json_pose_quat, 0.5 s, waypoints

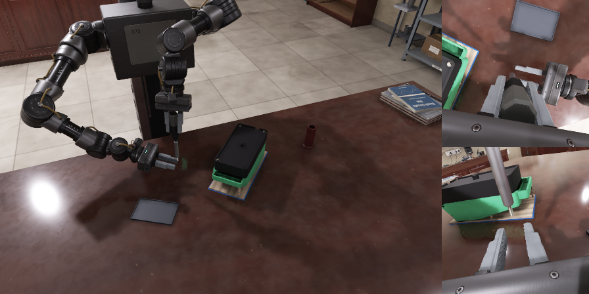R 572 -55 77, 49 85 -20, 87 -50 -1, 26. L 588 -39 247, 21 -13 -97, -50 -87 1, 29. Base. Camera 1493 -210 922, -72 27 -64, 35 94 0
{"right": {"position": [0.572, -0.055, 0.077], "rotation": [0.319, -0.673, -0.386, -0.545], "gripper": 0.026}, "left": {"position": [0.588, -0.039, 0.247], "rotation": [0.037, 0.959, -0.254, 0.118], "gripper": 0.029}, "base": [0.000, 0.000, 0.000]}

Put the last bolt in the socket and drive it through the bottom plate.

{"right": {"position": [0.537, -0.125, 0.109], "rotation": [0.316, -0.815, -0.301, -0.380], "gripper": 0.050}, "left": {"position": [0.619, 0.009, 0.290], "rotation": [0.028, 0.969, -0.214, 0.119], "gripper": 0.000}}
